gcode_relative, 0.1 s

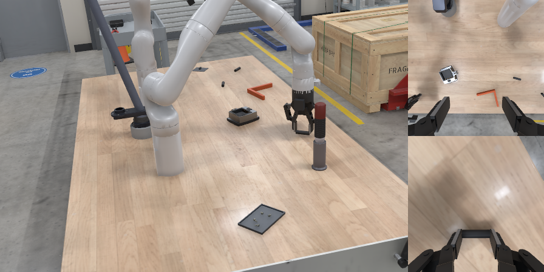R 559 -242 38, 0 0 -100, 79 -61 0, 48. L 339 162 361, 0 0 -100, 0 100 0, 85. Camera -45 -1741 753, 14 90 -41, 98 -20 -9

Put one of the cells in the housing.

T1 G91 G1 X-6.6 Y7.7 Z11.1 A0.1 B0.4 C2.3 S42.6
